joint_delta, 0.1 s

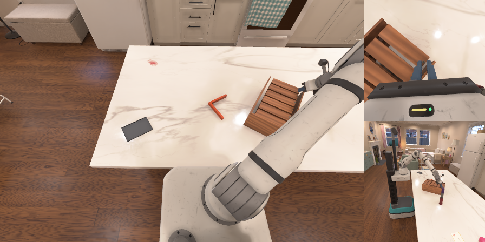R joints 49 51 79 38 35 -90, 586 -493 133, 49 -3 -87, 17 -98 12, 12. Torso joints 502. Base. Head 0 58. Camera -7 150 759, 53 0 -85, 0 -100 0

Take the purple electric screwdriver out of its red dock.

R501482501475503558527 B500500500
